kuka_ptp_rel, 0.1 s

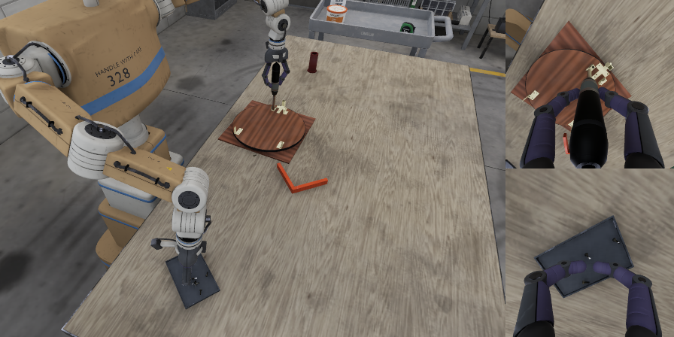R joints 86 23 -116 43 -75 17 -1, 459 -377 25, -13 -5 -99, -38 92 0, 9, tips 0 -13 130, 0 12 131. L joints 114 45 -125 89 -71 16 -3, 430 392 151, 2 -1 -100, 71 71 1, 23, tips 0 19 145, 0 -21 146. Torso joints 481. Base. Camera 761 -697 824, -25 65 -71, 93 37 1

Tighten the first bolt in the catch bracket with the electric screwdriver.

R: GRIP(9.0)
L: GRIP(8.1)
